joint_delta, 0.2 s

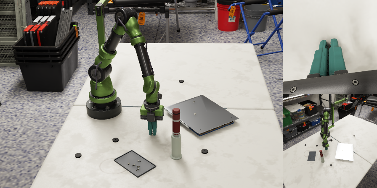R joints 15 25 -25 128 10 36 29, 255 -197 17, 0 0 -100, 100 -7 0, 6. Camera 422 -1718 1019, -12 87 -47, 99 11 -4

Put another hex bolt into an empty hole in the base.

R486469487483462571502494
